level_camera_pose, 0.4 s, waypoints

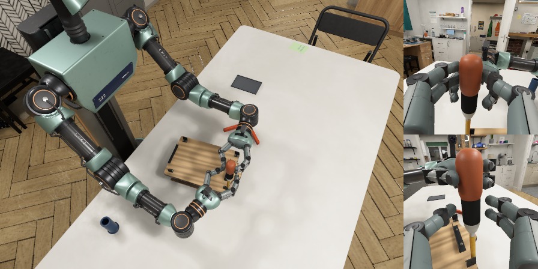R 50 871 408, 66 3 75, 75 0 -66, 44, tips 0 -31 145, 12 30 147, -12 30 147. L 57 824 417, -37 -2 -93, -93 -1 37, 27, tips 0 22 145, 12 -22 146, -12 -22 146. Base. Camera 1088, -4 83 56, 100 5 0
R512718352566503575575500434044t500500500i500500500m500500500 L514706354463498407407499537027t500500500i500500500m500500500 B500500500

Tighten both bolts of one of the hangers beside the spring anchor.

R512719352566503575575500434044t500499500i500501500 L514707354463498407407499537012t500468485i500526490m500526490
